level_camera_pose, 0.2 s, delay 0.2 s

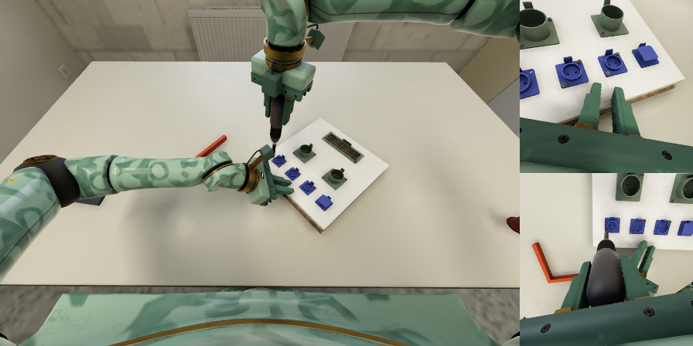R 40 298 344, 0 100 0, 82 0 -57, 34. L 77 465 243, 80 59 13, 17 0 -99, 15. Base. Head 0 58. Camera 513, 0 85 53, 100 0 0
R510575336500600500582500443034 L519616311580559513517500401015 B500500500 E500500

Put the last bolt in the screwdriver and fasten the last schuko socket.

R510573336500600500582500443000 L509607312577562513529484406011
